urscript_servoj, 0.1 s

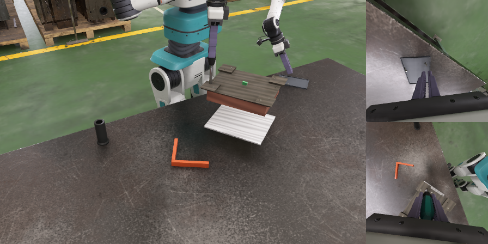R joints 100 62 -80 118 -77 105 -163, 377 -276 322, -2 -1 -100, -66 75 0, 27. L joints 53 61 -91 122 -155 76 -79, 422 310 44, 44 22 -87, -44 90 0, 8. Torso joints 408. Base. Camera 1045 -1125 802, -56 58 -59, 72 69 0
servoj([1.7412, 1.0845, -1.4006, 2.0522, -1.3367, 1.8379, -2.8519]) # right
rq_move(202) # right
servoj([0.9172, 1.0730, -1.5900, 2.1354, -2.7091, 1.3250, -1.3706]) # left
rq_move(239) # left
set_torso([0.408])
set_base([0.000, 0.000, 0.0000])

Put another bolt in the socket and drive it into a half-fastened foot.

servoj([1.7424, 1.0839, -1.3995, 2.0532, -1.3368, 1.8398, -2.8510]) # right
rq_move(255) # right
servoj([0.9175, 1.0734, -1.5898, 2.1365, -2.7088, 1.3255, -1.3708]) # left
rq_move(237) # left
set_base([0.000, 0.000, -0.0004])
